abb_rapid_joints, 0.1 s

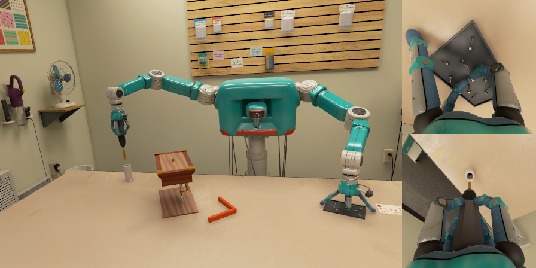R joints 68 115 -85 78 -67 80 -120, 281 -718 268, 0 0 -100, 10 -100 0, 25, tips 0 -20 122, 20 0 122, 0 19 123, -18 0 122. L joints 57 47 -68 62 -102 72 14, 541 354 2, 0 0 -100, 98 -21 0, 8, tips 0 11 111, 92 0 112, 0 -11 111, -96 0 108. Torso joints 452. Base. Camera 1654 -11 643, -95 -19 -27, -17 98 -7
T_ROB_R: MoveAbsJ [68.1,115.3,-85.0,78.0,-66.6,80.2,-120.0], vmax, fine, tool0;
T_ROB_R: g_MoveTo 25.0;
T_ROB_R: Set_thumb [0.0,-19.5,122.4];
T_ROB_R: Set_index [20.2,0.0,122.4];
T_ROB_R: Set_middle [0.0,18.9,123.3];
T_ROB_R: Set_ring [-18.3,0.0,122.5];
T_ROB_L: MoveAbsJ [57.1,46.8,-68.0,62.3,-101.9,71.6,13.6], vmax, fine, tool0;
T_ROB_L: g_MoveTo 8.0;
T_ROB_L: Set_thumb [0.0,10.5,110.9];
T_ROB_L: Set_index [91.8,0.0,112.3];
T_ROB_L: Set_middle [0.0,-10.9,110.7];
T_ROB_L: Set_ring [-96.2,0.0,108.5];
Set_torso [451.6];
Set_base [0.0,0.0,0.0];

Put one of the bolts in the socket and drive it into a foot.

T_ROB_R: MoveAbsJ [68.2,115.4,-84.8,78.1,-66.6,80.4,-119.9], vmax, fine, tool0;
T_ROB_R: g_MoveTo 10.1;
T_ROB_R: Set_thumb [0.0,4.9,107.8];
T_ROB_R: Set_index [-12.8,-1.0,100.4];
T_ROB_R: Set_middle [1.0,-17.1,97.3];
T_ROB_R: Set_ring [13.7,-1.0,100.4];
T_ROB_L: MoveAbsJ [57.1,46.9,-68.0,62.6,-101.9,71.6,13.7], vmax, fine, tool0;
T_ROB_L: g_MoveTo 9.7;
T_ROB_L: Set_thumb [0.0,11.2,111.6];
T_ROB_L: Set_index [94.8,0.0,109.5];
T_ROB_L: Set_middle [0.0,-11.1,111.6];
T_ROB_L: Set_ring [-95.9,0.0,108.8];
